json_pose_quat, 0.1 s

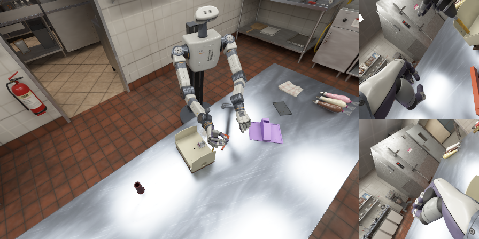R 905 -240 261, 83 55 3, 55 -83 4, 0, tips 15 27 123, 21 39 121, 5 40 122, -10 39 73, -22 38 71. L 803 -39 134, 49 3 -87, -83 33 -46, 4, tips 18 -34 107, 18 -61 108, 6 -44 74, -10 -40 66, -21 -39 59. Base. Camera 1346 -597 1075, -64 17 -75, 32 94 -7
{"right": {"position": [0.905, -0.240, 0.261], "rotation": [0.191, -0.663, -0.216, -0.691], "gripper": 0.000, "thumb": [0.015, 0.027, 0.123], "index": [0.021, 0.039, 0.121], "middle": [0.005, 0.040, 0.122], "ring": [-0.010, 0.039, 0.073], "little": [-0.022, 0.038, 0.071]}, "left": {"position": [0.803, -0.039, 0.134], "rotation": [0.215, -0.562, 0.787, -0.136], "gripper": 0.004, "thumb": [0.018, -0.034, 0.107], "index": [0.018, -0.061, 0.108], "middle": [0.006, -0.044, 0.074], "ring": [-0.010, -0.040, 0.066], "little": [-0.021, -0.039, 0.059]}, "base": [0.000, 0.000, 0.000]}

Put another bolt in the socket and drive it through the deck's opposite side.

{"right": {"rotation": [0.191, -0.664, -0.216, -0.690], "thumb": [0.015, 0.030, 0.123], "index": [0.021, 0.038, 0.121], "ring": [-0.010, 0.040, 0.066], "little": [-0.022, 0.039, 0.059]}, "left": {"gripper": 0.003, "thumb": [0.018, -0.034, 0.106], "index": [0.019, -0.061, 0.108], "middle": [0.006, -0.044, 0.073]}}
